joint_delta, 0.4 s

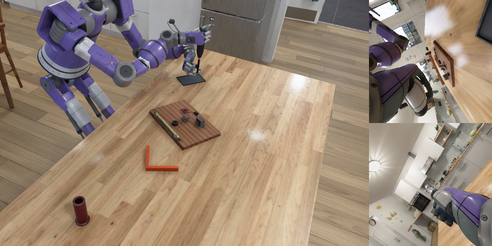R joints 87 -4 -66 90 -24 -48 156, 580 263 1110, 35 93 8, 93 -35 6, 0, tips 65 95 80, 21 36 77, 5 34 74, -11 32 72. L joints 41 24 10 94 97 -72 -150, 565 203 886, 90 -38 -20, 39 92 -2, 0, tips 18 -39 106, 19 -51 108, 6 -45 63, -11 -43 56. Torso joints 382. Base. Camera 1054 -1205 1717, -28 74 -62, 91 41 8

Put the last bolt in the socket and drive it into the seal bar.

R503501499502505496496500t499500500i501502493m500503493r500502495 L500499499503498502503500t501494497i501505497m500501501r500500500 B500500500
